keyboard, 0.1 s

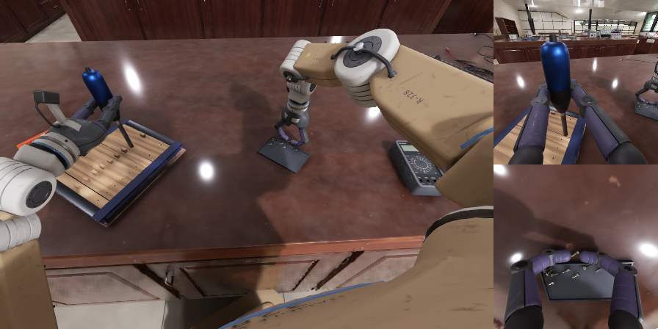R 149 542 548, 0 100 0, 74 0 -67, 12, tips 0 -15 128, 0 13 128. L -277 274 400, 18 9 98, 98 -4 -18, 23, tips 0 -5 151, 0 -45 156. Base. Head -28 50. Camera 539, 0 77 64, 100 0 0

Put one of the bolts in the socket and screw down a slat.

R> x6 thumb 0 2 0 L> x15
